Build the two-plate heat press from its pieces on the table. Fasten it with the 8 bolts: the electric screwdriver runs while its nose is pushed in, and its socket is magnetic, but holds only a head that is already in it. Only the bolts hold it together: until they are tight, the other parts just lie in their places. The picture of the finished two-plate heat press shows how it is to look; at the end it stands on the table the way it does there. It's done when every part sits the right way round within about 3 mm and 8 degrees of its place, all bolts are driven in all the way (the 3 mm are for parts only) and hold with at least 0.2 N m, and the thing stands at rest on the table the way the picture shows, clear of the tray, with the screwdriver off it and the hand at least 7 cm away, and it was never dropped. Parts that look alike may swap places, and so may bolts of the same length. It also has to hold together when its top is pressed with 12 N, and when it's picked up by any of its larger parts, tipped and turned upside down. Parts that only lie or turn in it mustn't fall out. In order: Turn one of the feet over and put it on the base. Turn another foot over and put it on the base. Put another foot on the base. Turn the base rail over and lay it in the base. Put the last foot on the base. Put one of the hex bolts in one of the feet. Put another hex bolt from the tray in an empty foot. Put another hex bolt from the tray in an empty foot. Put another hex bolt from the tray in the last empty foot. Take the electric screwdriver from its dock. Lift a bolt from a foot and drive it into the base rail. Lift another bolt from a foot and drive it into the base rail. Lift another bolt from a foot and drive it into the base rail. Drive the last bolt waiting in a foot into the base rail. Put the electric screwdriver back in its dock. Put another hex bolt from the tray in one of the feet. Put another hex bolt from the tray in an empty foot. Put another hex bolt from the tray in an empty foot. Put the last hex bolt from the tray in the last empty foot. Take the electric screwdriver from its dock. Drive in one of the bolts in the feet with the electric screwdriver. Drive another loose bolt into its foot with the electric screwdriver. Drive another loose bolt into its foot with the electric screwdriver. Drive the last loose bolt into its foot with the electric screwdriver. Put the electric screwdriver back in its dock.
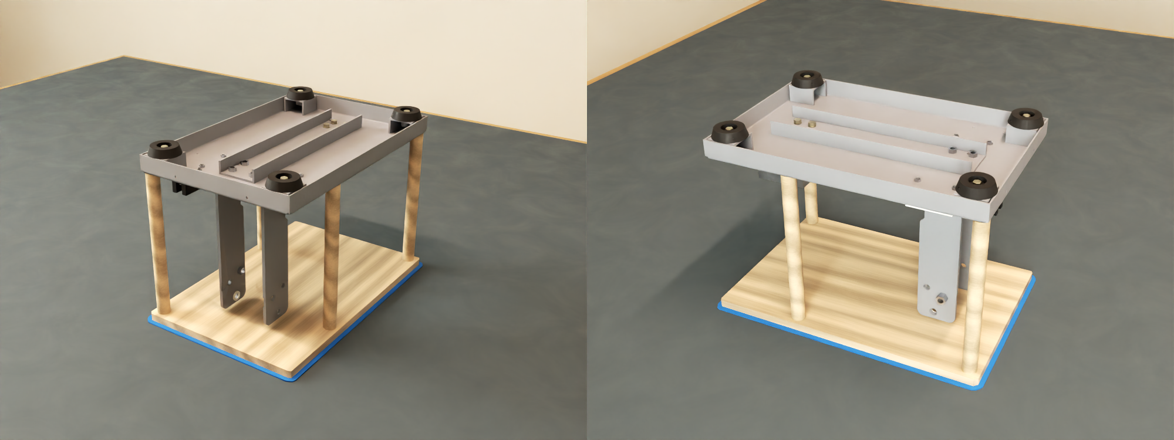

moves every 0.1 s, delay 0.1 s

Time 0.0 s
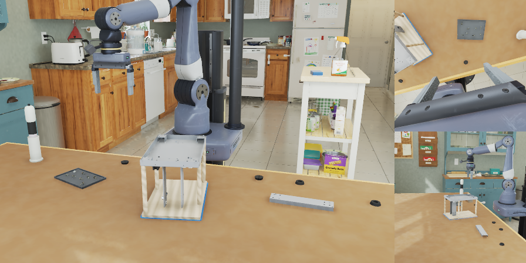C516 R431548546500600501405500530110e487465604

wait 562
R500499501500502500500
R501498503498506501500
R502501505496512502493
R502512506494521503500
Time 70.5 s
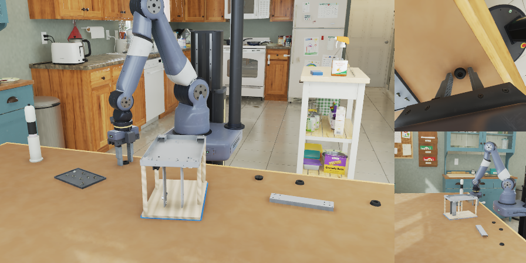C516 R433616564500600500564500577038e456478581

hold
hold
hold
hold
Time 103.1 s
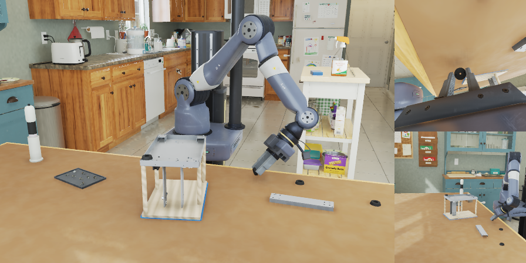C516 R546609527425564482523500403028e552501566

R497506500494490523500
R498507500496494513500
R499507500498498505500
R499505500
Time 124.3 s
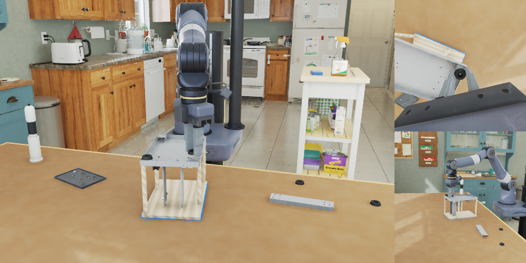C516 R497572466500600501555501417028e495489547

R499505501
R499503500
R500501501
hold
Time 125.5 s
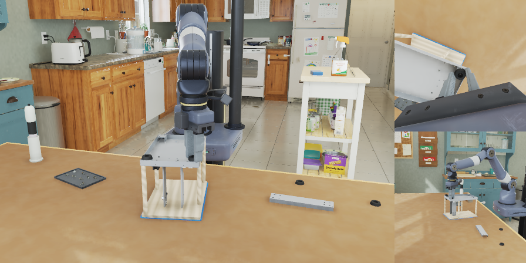C516 R497575466500600501555501417028e495490546

hold
R499501501
hold
hold
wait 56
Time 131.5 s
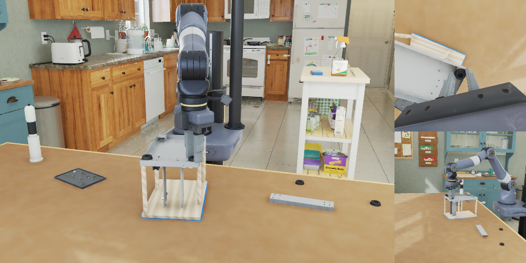C516 R497576466500600500555500417028e495490546

R499500501500500500514
R499500501500500500509
hold
hold
R500495501
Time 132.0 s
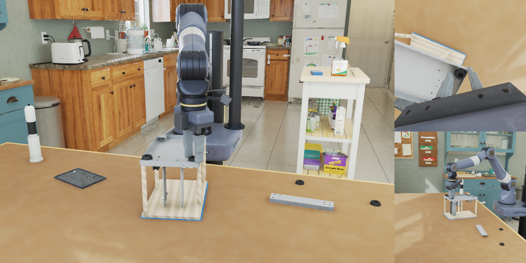C516 R497576466500600500555500417036e495490546

R500483501
R505477508
R517483523500500500504
R528491536500501500500
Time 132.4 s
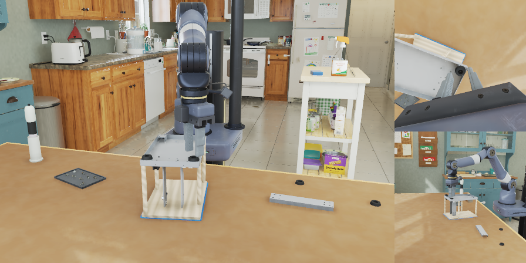C516 R499569469500600500555500417037e496486551

R532494540
R533497541500501500500
R532500540500501500500
R534501540500502500504
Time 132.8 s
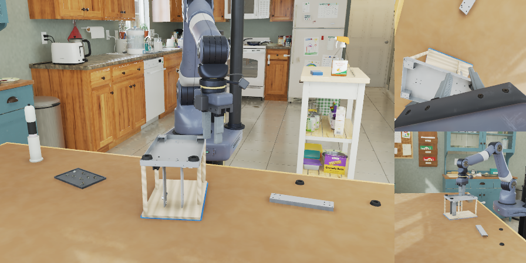C516 R513568485499600500554500416041e501477565

R535503537
R538506535501501499500
R539509532501501499500
R541511528500502500504
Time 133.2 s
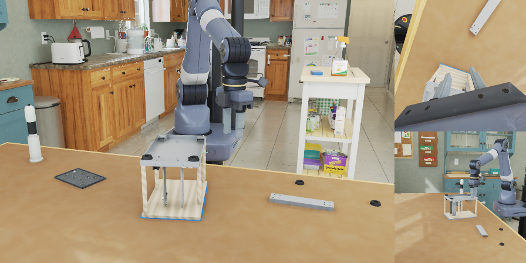C516 R529570501500600500552500415045e506473573

R541514524
R542517521501501499500
R542520518501501499500
R543522515500502500500
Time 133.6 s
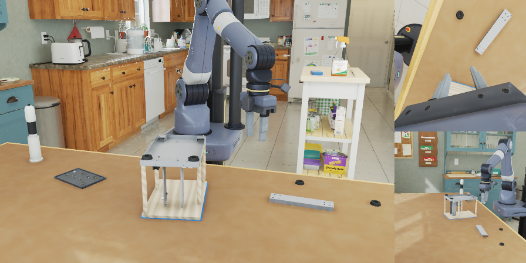C516 R547577511499600500550501414049e514475574

R543523511
R542525510500501499505
R542526509500501499500
R538526509500501499500
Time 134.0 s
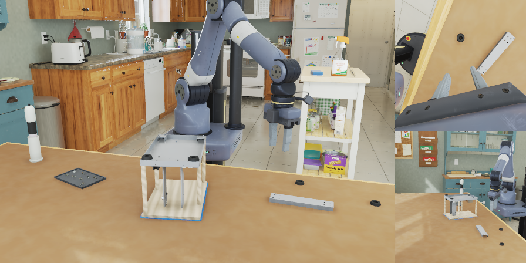C516 R566588516499600500548501413054e526481569

R533525507500501499497
R525523506
R514519503
R506513501
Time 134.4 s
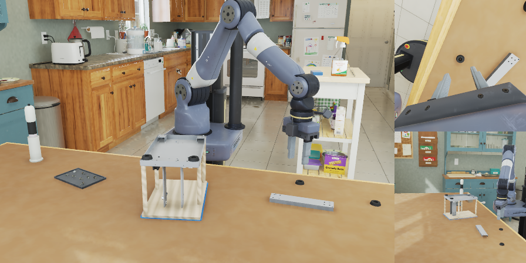C516 R580599518499600500547501412051e535487566

R502508501
R500503501
hold
hold
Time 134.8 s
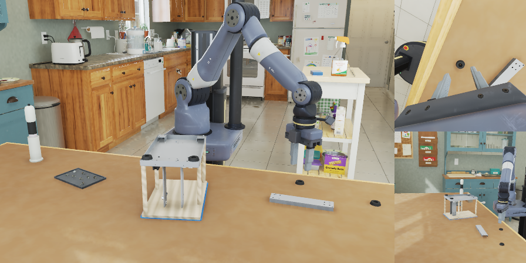C516 R580602518500600500547500412051e536488565

hold
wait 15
R500504500500500500492
R500514500
R500522501500500500491
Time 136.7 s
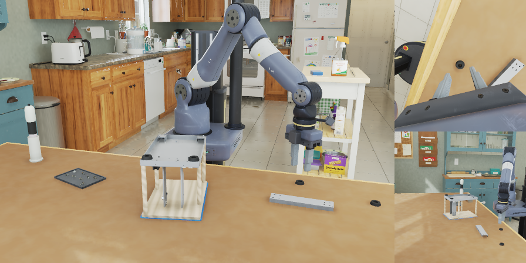C516 R581604518500600500547500412043e537490564

R500525502
R500523501
R500516500
R499509501
